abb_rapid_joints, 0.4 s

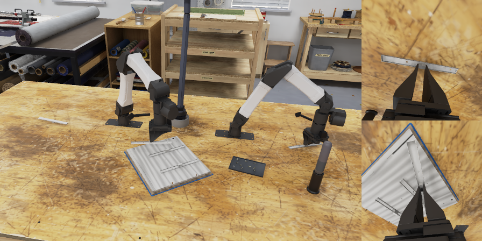R joints 49 15 99 65 90 -53, 290 -85 68, 0 1 -100, -97 -22 -1, 7. L joints -78 26 96 58 90 -55, 96 649 19, 0 0 -100, -40 92 0, 17. Camera 1373 222 798, -86 -14 -49, -17 99 2
T_ROB_R: MoveAbsJ [49.4,15.3,99.3,64.9,89.8,-53.5], vmax, fine, tool0;
T_ROB_R: g_MoveTo 6.5;
T_ROB_L: MoveAbsJ [-78.2,25.7,96.4,57.9,90.1,-54.7], vmax, fine, tool0;
T_ROB_L: g_MoveTo 16.6;

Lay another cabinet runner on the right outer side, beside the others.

T_ROB_R: MoveAbsJ [59.1,15.5,101.2,62.9,89.9,-64.9], vmax, fine, tool0;
T_ROB_R: g_MoveTo 2.7;
T_ROB_L: g_MoveTo 13.5;
